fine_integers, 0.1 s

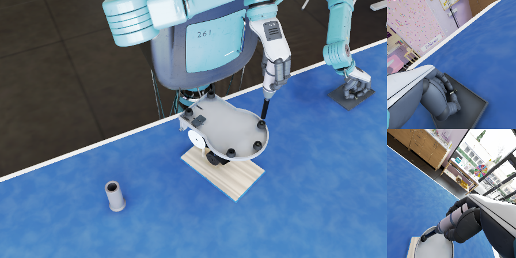R 461 -28 367, 4 2 -100, 98 -18 4, 27, tips 8 28 124, 25 68 125, 7 71 125. L 375 445 -2, 18 -3 -98, -15 -99 0, 3, tips 17 -34 106, 18 -61 108, 6 -44 74. Base. Camera 963 -477 980, -56 28 -78, 44 90 0
46099,-2786,36719,24001,20087,710,2701,827,2756,12360,2484,6843,12536,670,7071,12525,37543,44527,-181,31056,-2288,2806,346,1744,-3360,10585,1805,-6053,10753,645,-4358,7387,0,0,0

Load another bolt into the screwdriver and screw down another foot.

46072,-2781,36874,24022,20053,723,1208,1130,4529,11896,2330,6099,12352,702,6170,12218,37463,44597,-271,31061,-2278,2792,181,1759,-3454,10630,1801,-5850,10784,641,-4399,7357,1,3,1
